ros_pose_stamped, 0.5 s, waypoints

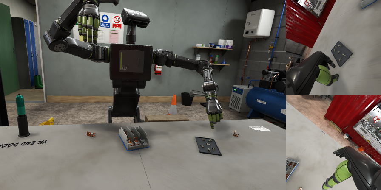R 515 -215 469, 0 0 -100, 100 0 0, 96, tips 15 -12 123, 21 106 124, 4 106 125, -13 107 122, -28 104 102. L 485 398 70, 14 20 -97, -88 47 -3, 13, tips 15 -27 125, 15 -66 126, 7 -44 74, -10 -40 66, -21 -39 60. Base. Camera 1237 -176 441, -94 22 -25, 21 98 6
right_pose: {position: {x: 0.5153, y: -0.2145, z: 0.4688}, orientation: {x: -0.706, y: -0.708, z: 0.000, w: 0.002}}
right_gripper: {position: 0.0960}
right_thumb: {thumb_x: 0.0149, thumb_y: -0.0119, thumb_z: 0.1231}
right_index: {index_x: 0.0211, index_y: 0.1056, index_z: 0.1242}
right_middle: {middle_x: 0.0039, middle_y: 0.1062, middle_z: 0.1253}
right_ring: {ring_x: -0.0126, ring_y: 0.1067, ring_z: 0.1216}
right_little: {little_x: -0.0282, little_y: 0.1044, little_z: 0.1022}
left_pose: {position: {x: 0.4850, y: 0.3976, z: 0.0697}, orientation: {x: -0.512, y: 0.850, z: 0.048, w: 0.113}}
left_gripper: {position: 0.0131}
left_thumb: {thumb_x: 0.0153, thumb_y: -0.0270, thumb_z: 0.1246}
left_index: {index_x: 0.0154, index_y: -0.0660, index_z: 0.1257}
left_middle: {middle_x: 0.0067, middle_y: -0.0442, middle_z: 0.0740}
left_ring: {ring_x: -0.0097, ring_y: -0.0404, ring_z: 0.0658}
left_little: {little_x: -0.0210, little_y: -0.0391, little_z: 0.0597}
base: {forward: 0.0000, left: 0.0000, turn_left: 0.000}

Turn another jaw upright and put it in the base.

right_pose: {position: {x: 0.5150, y: -0.2140, z: 0.4690}, orientation: {x: -0.706, y: -0.708, z: 0.000, w: 0.002}}
left_pose: {position: {x: 0.4993, y: 0.5623, z: 0.0588}, orientation: {x: -0.389, y: 0.905, z: 0.066, w: 0.160}}
left_gripper: {position: 0.0130}
left_thumb: {thumb_x: 0.0155, thumb_y: -0.0273, thumb_z: 0.1246}
left_index: {index_x: 0.0153, index_y: -0.0662, index_z: 0.1257}
left_middle: {middle_x: 0.0066, middle_y: -0.0442, middle_z: 0.0741}
left_ring: {ring_x: -0.0097, ring_y: -0.0404, ring_z: 0.0655}
left_little: {little_x: -0.0215, little_y: -0.0389, little_z: 0.0589}
base: {forward: -0.0001, left: 0.0002, turn_left: 0.000}
